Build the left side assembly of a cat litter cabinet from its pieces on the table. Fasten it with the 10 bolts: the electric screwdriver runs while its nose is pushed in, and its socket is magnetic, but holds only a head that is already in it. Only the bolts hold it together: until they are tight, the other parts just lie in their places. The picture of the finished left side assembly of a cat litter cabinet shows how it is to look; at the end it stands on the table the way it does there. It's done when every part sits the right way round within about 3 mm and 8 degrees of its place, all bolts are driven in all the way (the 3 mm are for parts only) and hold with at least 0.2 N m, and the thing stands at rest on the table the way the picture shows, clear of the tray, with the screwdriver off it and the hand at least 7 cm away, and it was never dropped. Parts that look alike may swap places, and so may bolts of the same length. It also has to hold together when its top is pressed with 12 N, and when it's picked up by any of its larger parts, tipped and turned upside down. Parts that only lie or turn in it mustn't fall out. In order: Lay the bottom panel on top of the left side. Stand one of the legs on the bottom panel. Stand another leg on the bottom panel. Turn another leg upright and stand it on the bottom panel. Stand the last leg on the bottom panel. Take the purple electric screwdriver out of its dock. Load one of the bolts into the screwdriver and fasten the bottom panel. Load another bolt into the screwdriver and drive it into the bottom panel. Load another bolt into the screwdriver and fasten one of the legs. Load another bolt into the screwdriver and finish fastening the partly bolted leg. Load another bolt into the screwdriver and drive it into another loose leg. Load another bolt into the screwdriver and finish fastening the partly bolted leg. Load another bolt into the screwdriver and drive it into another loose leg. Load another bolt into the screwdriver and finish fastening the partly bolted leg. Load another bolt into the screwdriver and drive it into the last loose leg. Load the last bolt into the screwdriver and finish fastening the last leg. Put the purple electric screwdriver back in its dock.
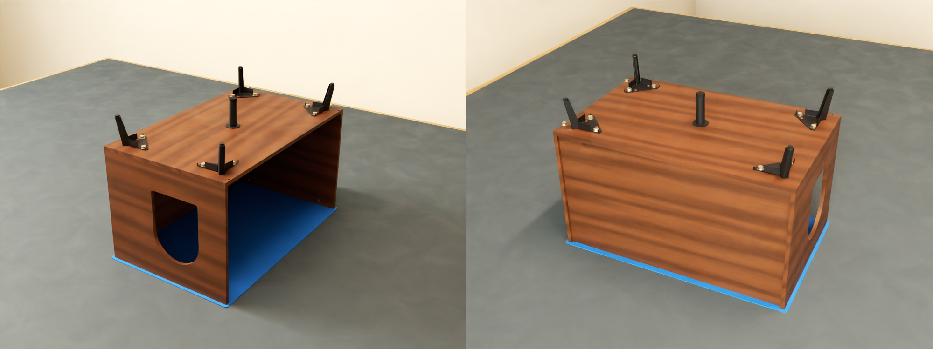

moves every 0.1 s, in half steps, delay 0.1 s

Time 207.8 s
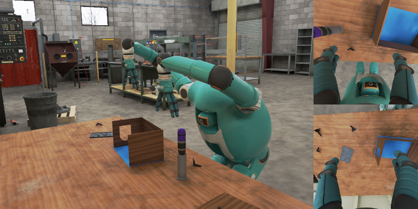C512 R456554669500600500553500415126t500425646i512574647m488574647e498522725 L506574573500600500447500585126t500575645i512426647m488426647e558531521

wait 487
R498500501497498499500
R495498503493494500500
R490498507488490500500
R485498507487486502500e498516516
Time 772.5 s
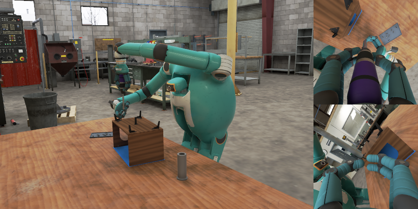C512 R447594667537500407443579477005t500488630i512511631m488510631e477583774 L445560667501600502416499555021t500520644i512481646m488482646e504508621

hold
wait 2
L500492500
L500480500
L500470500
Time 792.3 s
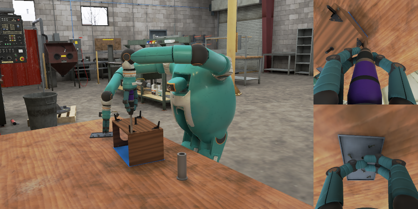C512 R410634690491599493521495402000t500494628i512504630m488504630e444537751 L465568568497600500469500405021t500519644i512481646m488482645e541510558

R499494498
R498478501
R500458500497494499500
R503440498494484499500
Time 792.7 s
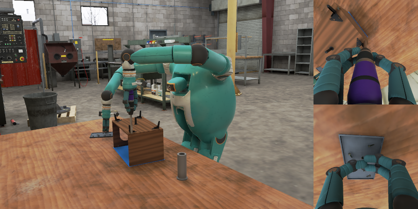C512 R410631690491599493521495402000t500494628i512504630m488504630e444536752 L465569568497600500469500405021t500519644i512480646m488482645e541510558

R511434495492468498500
R518444491486444500500t500501500
R525460486478426503500
R526474485473420506500
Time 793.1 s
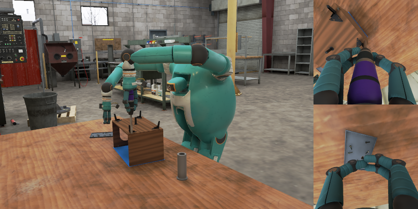C512 R413619688493599484545489411000t500494628i512504630m488504630e446530759 L465569568497600500469500405021t500519644i512480646m488482645e541510558

R523480485470418510500t500502499
R523482485469418515500i500498499
R525482484467418519500m500498499
R523482485465420523500
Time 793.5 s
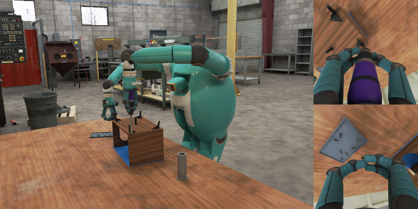C512 R419613685503593462587479456000t500495628i512504630m488504630e450529766 L465569568497600500469500405021t500519644i512480646m488482645e541510558

R523484485462424529500
R525486486460426533500
R526486485459428536500
R523486485457432540500
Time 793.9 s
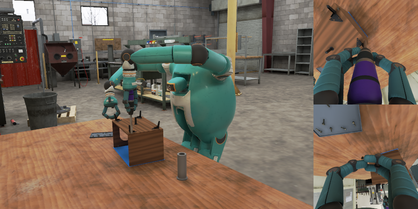C512 R424609681512581443599495514000t500495628i512504630m488504630e454533773 L465569568497600500469500405021t500519644i512480646m488482645e541510558

R524486482455434544500e515530519
R527486483454438547500t500502499
R527484483453444549500i500498499m500498499
R525484484450446552500t500503498i500497499m500497499
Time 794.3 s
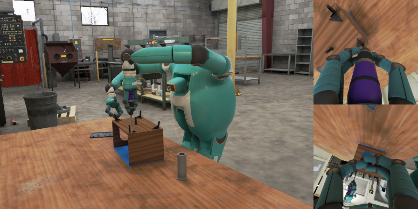C512 R430606678521565427577535553000t500495628i512504630m488504630e457539777 L465569568498600500469500405021t500519644i512480646m488482645e541510558

R525484484448450555500
R525486484447456558500
R525486484445460559500t500504498
R525486484444464560500
